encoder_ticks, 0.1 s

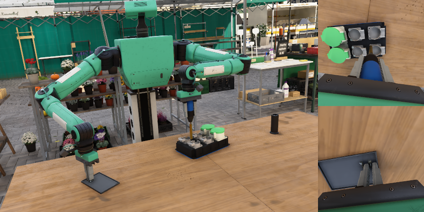R joints 46 57 -63 86 -112 77 87, 578 -438 19, -1 0 -100, -88 -48 0, 8. L joints 76 32 -85 112 77 -92 79, 507 84 196, 2 1 -100, 0 -100 -1, 36. Torso joints 678. Base. Camera 1671 -445 600, -92 29 -27, 32 94 -7
2570,2696,1326,3023,775,2922,3040,8,2917,2410,1079,3320,2927,1000,2950,36,678,0,0,2048

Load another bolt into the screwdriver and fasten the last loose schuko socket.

2571,2693,1326,3019,774,2921,3039,9,2918,2411,1080,3323,2927,1000,2952,0,678,0,0,2048
